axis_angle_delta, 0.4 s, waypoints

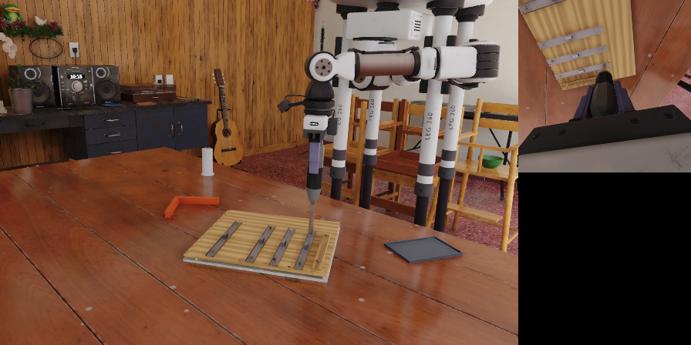R 663 66 191, 0 0 -100, -92 -39 0, 34. Base. Camera 1497 557 439, -76 -60 -27, -62 78 2

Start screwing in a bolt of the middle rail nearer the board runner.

position: 0.0 0.1 2.5; rotation: 0.89 0.43 0.15 0.4; gripper: 0.0
base: 0.0 0.0 0.0
